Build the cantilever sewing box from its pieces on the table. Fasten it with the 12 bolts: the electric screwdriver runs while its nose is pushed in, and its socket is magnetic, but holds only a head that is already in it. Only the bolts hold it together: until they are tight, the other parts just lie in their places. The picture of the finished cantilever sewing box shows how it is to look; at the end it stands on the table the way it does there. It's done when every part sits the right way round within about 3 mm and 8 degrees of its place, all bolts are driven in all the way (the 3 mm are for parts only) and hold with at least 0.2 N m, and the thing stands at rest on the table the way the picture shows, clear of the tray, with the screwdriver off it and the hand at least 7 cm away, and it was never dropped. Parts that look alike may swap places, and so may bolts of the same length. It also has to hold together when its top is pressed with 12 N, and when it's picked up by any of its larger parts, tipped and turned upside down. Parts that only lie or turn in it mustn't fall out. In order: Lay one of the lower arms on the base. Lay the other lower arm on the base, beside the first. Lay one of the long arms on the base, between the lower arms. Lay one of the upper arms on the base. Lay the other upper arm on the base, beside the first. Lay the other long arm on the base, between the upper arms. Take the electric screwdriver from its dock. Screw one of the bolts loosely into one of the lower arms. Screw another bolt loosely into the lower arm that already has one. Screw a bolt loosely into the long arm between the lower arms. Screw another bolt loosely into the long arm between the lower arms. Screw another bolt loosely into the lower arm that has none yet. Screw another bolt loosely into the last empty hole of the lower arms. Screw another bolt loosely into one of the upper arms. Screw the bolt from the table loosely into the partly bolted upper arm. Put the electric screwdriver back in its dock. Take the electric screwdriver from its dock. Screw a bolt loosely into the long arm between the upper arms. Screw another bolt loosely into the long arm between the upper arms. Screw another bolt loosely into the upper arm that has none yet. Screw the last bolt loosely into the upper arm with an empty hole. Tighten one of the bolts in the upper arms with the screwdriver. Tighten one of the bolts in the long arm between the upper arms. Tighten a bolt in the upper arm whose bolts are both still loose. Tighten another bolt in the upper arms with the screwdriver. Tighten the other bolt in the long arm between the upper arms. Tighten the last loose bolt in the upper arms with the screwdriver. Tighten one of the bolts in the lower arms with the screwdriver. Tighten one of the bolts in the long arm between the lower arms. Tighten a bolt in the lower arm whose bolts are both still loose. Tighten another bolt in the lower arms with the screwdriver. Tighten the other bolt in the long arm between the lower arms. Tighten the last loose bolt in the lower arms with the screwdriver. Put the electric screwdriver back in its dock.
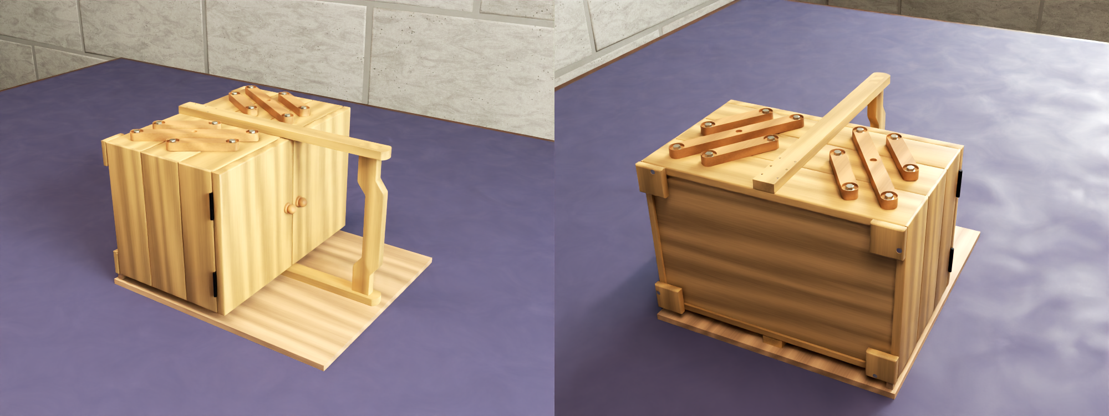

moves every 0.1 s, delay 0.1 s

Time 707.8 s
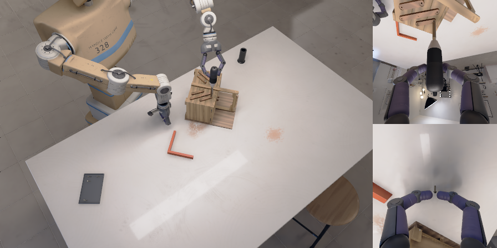C557 R471841474497600505453494588007t500488630i500511630e425748463 L531760484514574434598501522028t500522645i500477646e498709580

hold
L498500501
L498501500
L498498500
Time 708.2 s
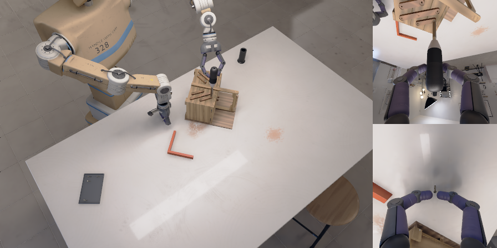C557 R471840474497600505453494588007t500488630i500511630e425748462 L531761483514574434598501522028t500522645i500477646e498710580

hold
L498498500
hold
hold
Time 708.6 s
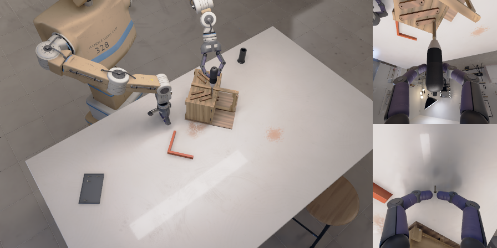C557 R471841474497600505453494588007t500488630i500511630e425748463 L531760483514574434598501522028t500522645i500477646e498709579

hold
hold
hold
hold
hold
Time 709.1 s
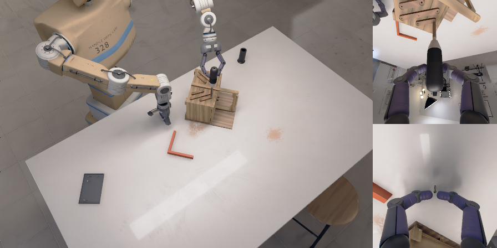C557 R471841474497600505453494588007t500488630i500511630e425748463 L531760483514574434598501522028t500522645i500477646e498709579

hold
hold
hold
hold
